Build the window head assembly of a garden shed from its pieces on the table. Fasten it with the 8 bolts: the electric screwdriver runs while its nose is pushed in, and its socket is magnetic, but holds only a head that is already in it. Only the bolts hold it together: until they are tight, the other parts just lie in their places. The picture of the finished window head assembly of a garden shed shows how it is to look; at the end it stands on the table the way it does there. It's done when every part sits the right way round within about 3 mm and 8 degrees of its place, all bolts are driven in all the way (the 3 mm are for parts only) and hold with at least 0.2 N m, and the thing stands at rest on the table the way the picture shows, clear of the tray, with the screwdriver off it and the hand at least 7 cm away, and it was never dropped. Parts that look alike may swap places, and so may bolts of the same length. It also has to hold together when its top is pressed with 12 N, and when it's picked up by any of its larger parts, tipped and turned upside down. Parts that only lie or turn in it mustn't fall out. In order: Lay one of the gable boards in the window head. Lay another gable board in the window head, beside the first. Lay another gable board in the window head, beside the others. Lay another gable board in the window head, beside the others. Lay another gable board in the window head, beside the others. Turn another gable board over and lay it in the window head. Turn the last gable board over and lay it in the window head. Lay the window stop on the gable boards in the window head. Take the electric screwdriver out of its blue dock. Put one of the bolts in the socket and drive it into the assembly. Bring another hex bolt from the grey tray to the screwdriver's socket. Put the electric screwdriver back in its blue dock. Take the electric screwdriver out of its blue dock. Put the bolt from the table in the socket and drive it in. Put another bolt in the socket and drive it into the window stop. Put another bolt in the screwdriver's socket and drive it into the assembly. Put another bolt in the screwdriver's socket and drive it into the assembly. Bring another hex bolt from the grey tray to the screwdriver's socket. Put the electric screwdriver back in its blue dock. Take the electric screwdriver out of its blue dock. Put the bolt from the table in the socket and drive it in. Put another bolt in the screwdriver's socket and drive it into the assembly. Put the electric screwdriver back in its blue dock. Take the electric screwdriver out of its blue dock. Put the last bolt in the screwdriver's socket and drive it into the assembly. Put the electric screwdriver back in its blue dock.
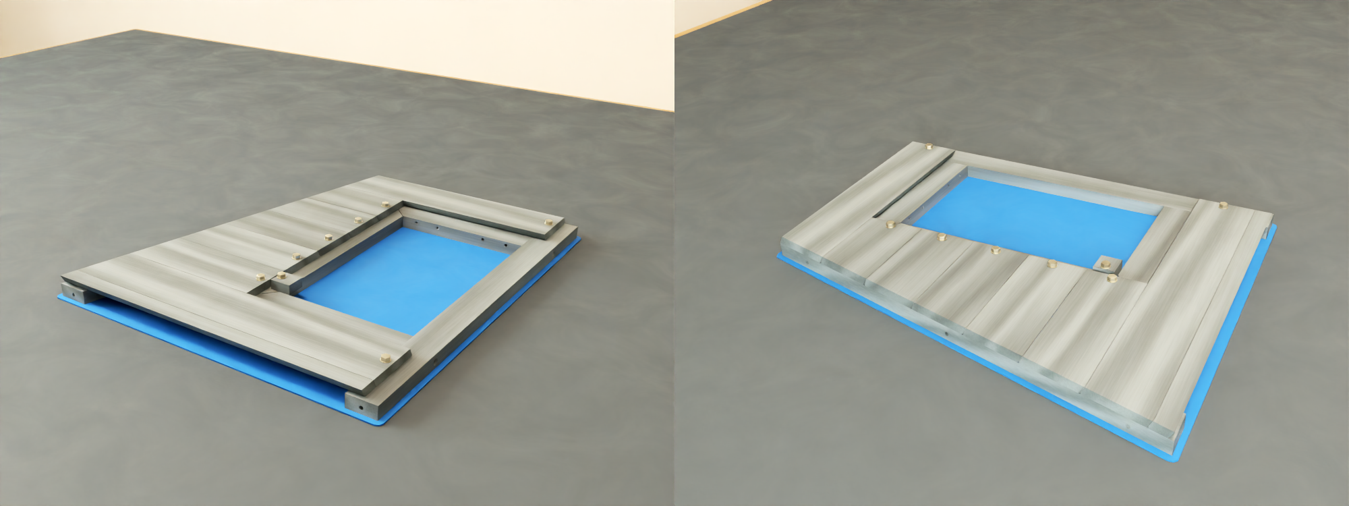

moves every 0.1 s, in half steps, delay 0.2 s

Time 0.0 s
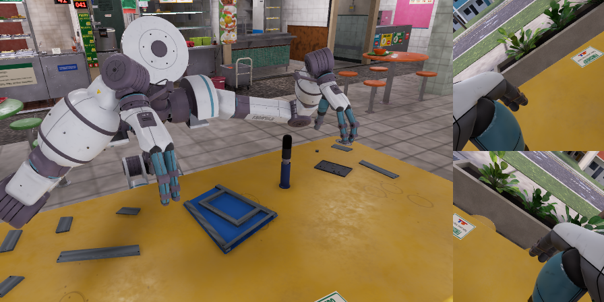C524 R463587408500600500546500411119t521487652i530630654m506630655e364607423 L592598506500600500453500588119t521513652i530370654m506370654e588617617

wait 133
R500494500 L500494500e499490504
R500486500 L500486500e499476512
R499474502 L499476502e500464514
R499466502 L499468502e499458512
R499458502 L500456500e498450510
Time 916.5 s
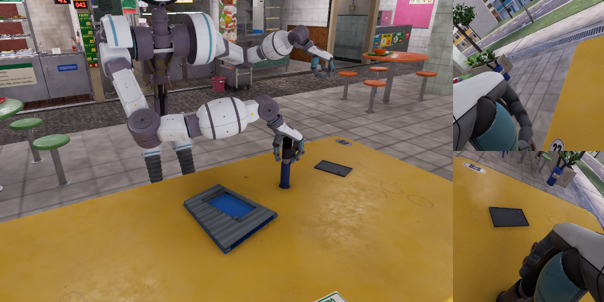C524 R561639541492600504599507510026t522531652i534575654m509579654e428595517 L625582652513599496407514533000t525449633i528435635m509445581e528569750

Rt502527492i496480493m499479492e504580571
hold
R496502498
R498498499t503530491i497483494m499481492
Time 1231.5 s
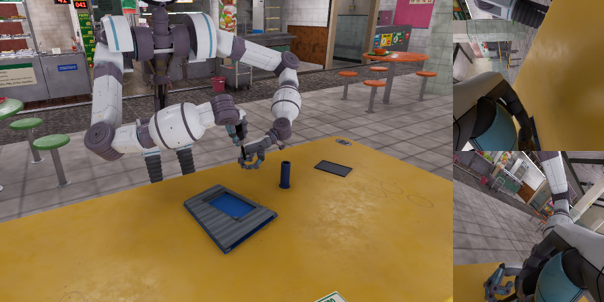C524 R513619545519594529531466589023t521529653i532571654m508574654e392605511 L522661559471554421594501466000t524450632i528434635m509445581e582571684

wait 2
R500498500
hold
Rt502533490
hold
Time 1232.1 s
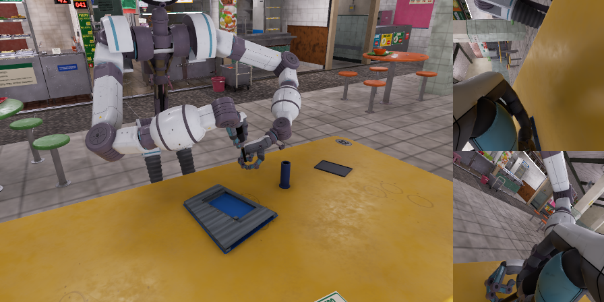C524 R513620546519594529531466589023t521529653i532571654m508574654e392605512 L522661559471554421594501466000t524450632i528434635m509445581e582571684

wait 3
R500500504
R502504510
R505514513
R507522512
R506526510
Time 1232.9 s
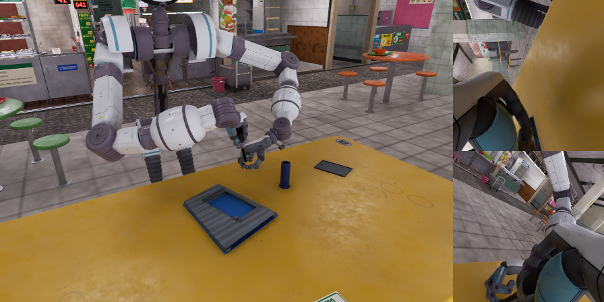C524 R514621547519594529531466589023t521530653i532571654m508574654e392606513 L522661559471554421594501466000t524450632i528434635m509445581e582571684

R506522510
R505518509
R501512507
R497508505 L500498500
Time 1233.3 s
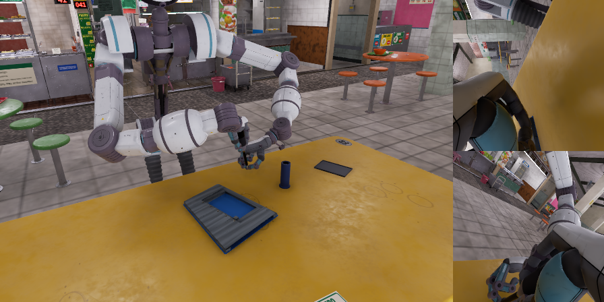C524 R515627549519594529531466589023t521530653i532571654m508574654e393609515 L522661559471554421594501466000t524450632i528434635m509445581e582571684

R496506503
R497504501
R499504497
R502502496
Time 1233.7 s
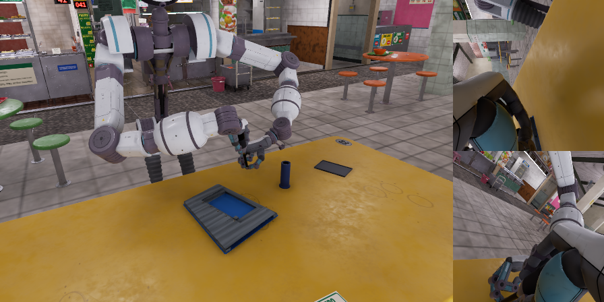C524 R515629550519594529531466589023t521529653i532571654m508574654e392609516 L522661559471554421594501466000t524450632i528434635m509445581e582570684

R504500497
R504498500
R504498502
R503496504
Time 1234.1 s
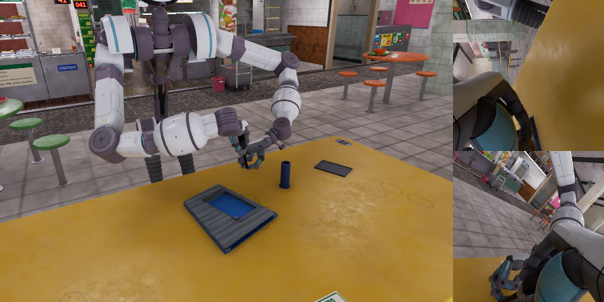C524 R515629550519594529531466589023t521530653i532571654m508574654e393609516 L522661559471554421594501466000t524450632i528434635m509445581e582570684

hold
R498498504
R498498504
R496498503
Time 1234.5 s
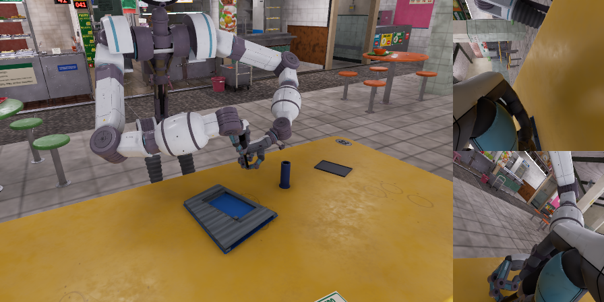C524 R516629550519594529531467589023t521529653i532571654m508574654e393609516 L522661559471554421594501466000t524450632i528434635m509445581e582570684

hold
R496498500
R496500498
hold
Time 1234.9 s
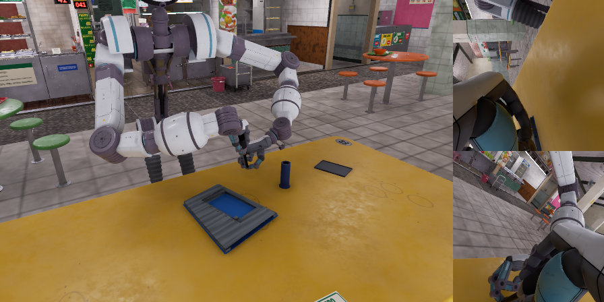C524 R515629550519594529531467589023t520529653i532571654m508574654e393610516 L522661559471554421594501466000t524450632i528434635m509445581e582570684

R499498497
hold
R502498496
R504498497 L501500503
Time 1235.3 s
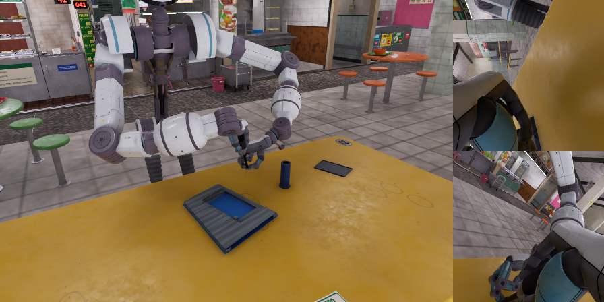C524 R515629550519594529531466589023t520530653i532571654m508574654e392610516 L522661559471554421594501466000t524450632i528433635m509445581e582570684

hold
R502498501500500500500
R501496503
hold
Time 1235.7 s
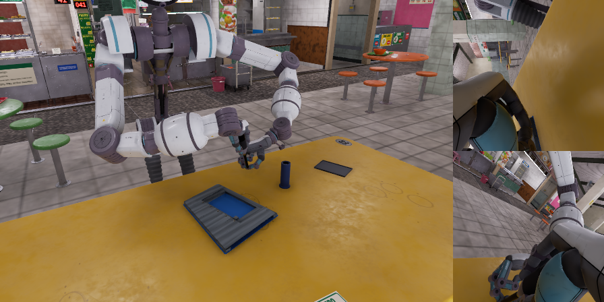C524 R516629550519594529531466589023t520529653i532571654m508574654e393610516 L522661559471554421594501466000t524450632i528434635m509445581e582570684

R499498502
hold
hold
R498498499
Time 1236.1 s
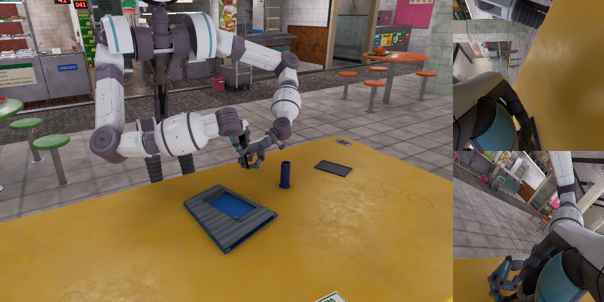C524 R516629550519594529531466589023t520529653i532571654m508574654e393610516 L522661559471554421594501466000t524450632i528434635m509445581e582570684

hold
hold
hold
hold
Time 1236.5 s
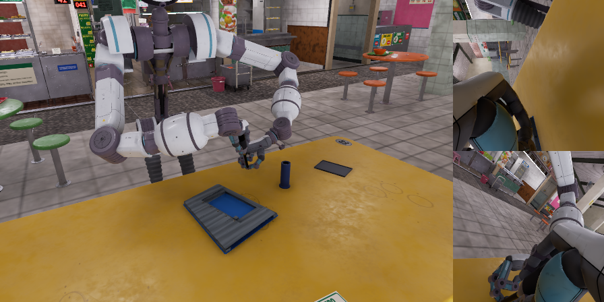C524 R516629550519594529531466589023t520529653i532571654m508574654e393610516 L522661559471554421594501466000t524450632i528434635m509445581e582570684

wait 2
R499498502
R499500502
R501500503499502502500
R502500501502516505500
R502498501505528509500e473504501
R500498500506534512500 L498500499
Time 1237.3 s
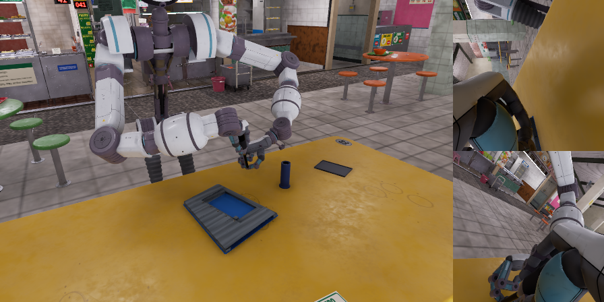C524 R516630550519594529533466588023t520529653i532571654m508574654e392610516 L522661559471554421594501466000t524450632i528433635m509445581e582570684

R500498500506534512500
R502500501507534512500
R502498501507534512500
R502498501506534512500
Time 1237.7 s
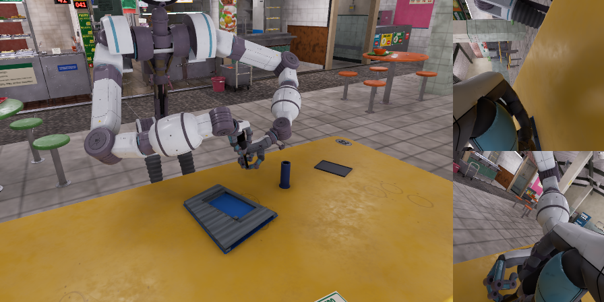C524 R516630550518594529557466575023t520530653i532571654m508574654e386612517 L522661559471554421594501466000t524450632i528433635m509445581e582571684

R502498501506534512500
R502498501506534512500
R500498500506534512500
R500498500506534512500
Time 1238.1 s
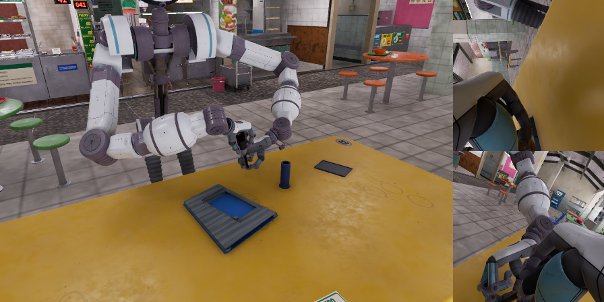C524 R517630550516594529579470553023t520529653i532571654m508574654e381613518 L522661559471554421594501466000t524450632i528433635m509445581e582570684

R500498500506534512500e479504501
R500498500507534512500
R501498498507534512500
R501496498506534512500
